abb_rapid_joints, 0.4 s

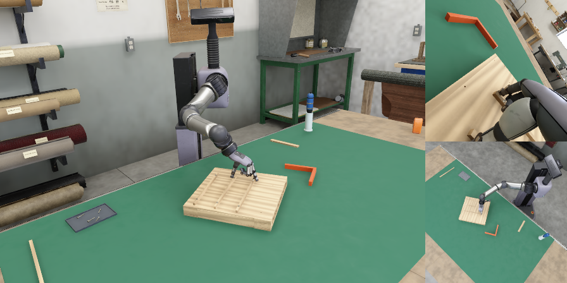R joints 122 120 72 64 -83 -64 -44, 223 -682 49, 0 0 -100, 97 -26 0, 60, tips 13 -10 103, 13 88 104, 5 37 63, -9 34 56. Torso joints 680. Base. Camera 243 -1834 654, -11 92 -37, 99 10 -4
MoveAbsJ [121.8,120.0,72.0,63.8,-83.3,-64.1,-44.5], vmax, fine, tool0;
g_MoveTo 60.0;
Set_thumb [12.7,-10.4,103.2];
Set_index [12.7,87.8,104.2];
Set_middle [5.3,36.6,62.6];
Set_ring [-8.6,34.1,55.6];
Set_torso [679.9];
Set_base [0.0,0.0,0.0];

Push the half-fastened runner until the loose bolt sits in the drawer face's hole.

g_MoveTo 61.2;
Set_thumb [13.0,-9.4,103.6];
Set_index [12.7,89.4,103.3];
Set_middle [5.2,36.7,62.7];
Set_ring [-8.6,34.1,55.7];
Set_base [0.0,0.2,0.0];
